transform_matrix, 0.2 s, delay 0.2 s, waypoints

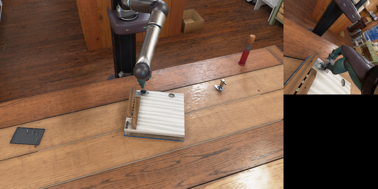R 552 -58 112, 1 10 -99, -95 32 2, 9, tips 16 36 123, 23 61 125, 6 59 125, -10 43 56, -21 42 51. Base. Camera 1467 -368 1087, -64 21 -74, 31 95 1
matrix: -0.317 -0.948 0.015 0.552 -0.943 0.317 0.100 -0.058 -0.100 0.018 -0.995 0.112; gripper: 0.009; thumb: 0.016 0.036 0.123; index: 0.023 0.061 0.125; middle: 0.006 0.059 0.125; ring: -0.010 0.043 0.056; little: -0.021 0.042 0.051
base: 0.000 0.000 0.000

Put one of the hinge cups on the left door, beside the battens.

matrix: -0.318 -0.948 0.006 0.551 -0.945 0.317 0.075 -0.058 -0.073 0.018 -0.997 0.109; gripper: 0.000; thumb: 0.016 0.049 0.118; index: 0.023 0.055 0.123; middle: 0.005 0.050 0.121; ring: -0.010 0.044 0.055
